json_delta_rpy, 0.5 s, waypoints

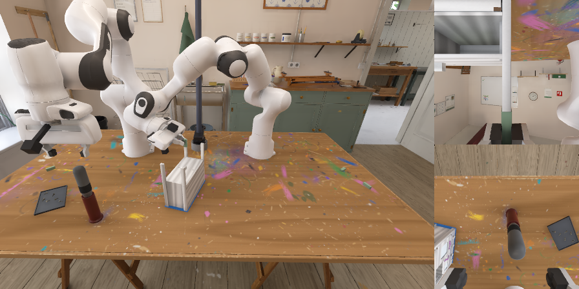R 607 -316 303, 0 0 -100, 0 -100 0, 80. L 307 -42 194, 25 89 -37, -96 27 0, 8. Camera 1107 108 591, -89 0 -45, -1 100 1

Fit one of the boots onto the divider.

{"right": {"position": {"x": 0.1, "y": 0.0, "z": 0.0}}, "left": {"position": {"x": 0.0, "y": 0.0, "z": -12.0}, "rotation": {"roll": -0.1, "pitch": 0.0, "yaw": 0.0}, "grip": 0.00}}
